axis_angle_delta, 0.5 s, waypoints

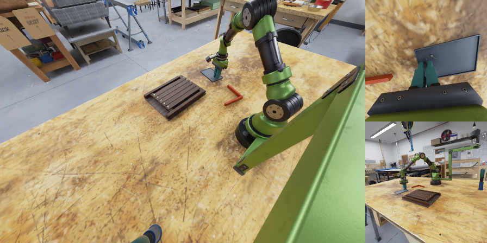R 407 -234 25, 0 0 -100, 96 -28 0, 10. Camera 32 450 536, 41 -40 -82, -69 -72 0

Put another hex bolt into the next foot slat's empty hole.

position: 0.0 0.1 -0.8; rotation: 0.00 0.00 -1.00 0.5; gripper: 1.0
